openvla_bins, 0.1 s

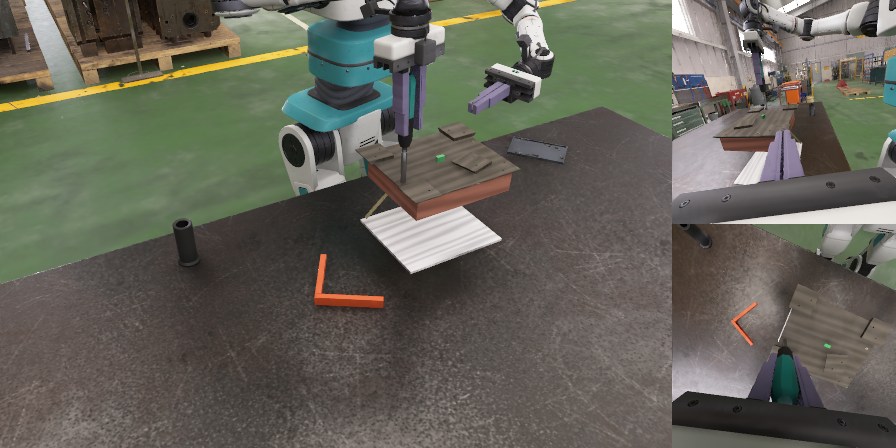R 133 -180 1073, 6 83 55, 75 -40 53, 27. L 320 -270 1358, -73 50 -45, -67 -44 60, 2. Base. Camera 802, 0 -81 -59

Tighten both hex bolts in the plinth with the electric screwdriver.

128 127 127 127 127 126 0 128 128 128 128 128 128 0 128 128 128
